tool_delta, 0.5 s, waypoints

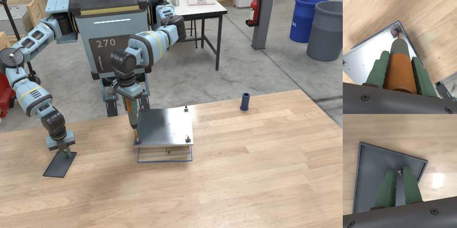R -520 912 866, 0 100 0, 93 0 37, 13. L -184 641 846, 0 100 -1, -74 1 68, 34. Base. Camera 927, -2 62 78, 100 4 0

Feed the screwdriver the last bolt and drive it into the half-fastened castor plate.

R492501500500500501500 L500499504499501500467 B500500500
